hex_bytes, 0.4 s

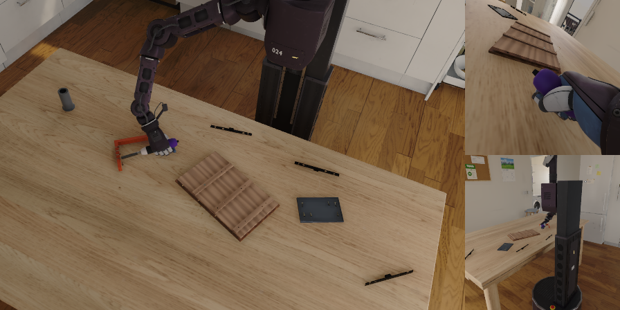R -164 1207 948, 30 95 6, 39 -7 -92, 0, tips 30 53 86, 16 29 64, 5 27 62, -8 23 59, -19 26 50. Base. Camera 1208, 4 79 62, 100 -6 0

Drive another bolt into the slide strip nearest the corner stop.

7EB7F57F0800800800FFF800800800800800800800800800800800800800800800800800800
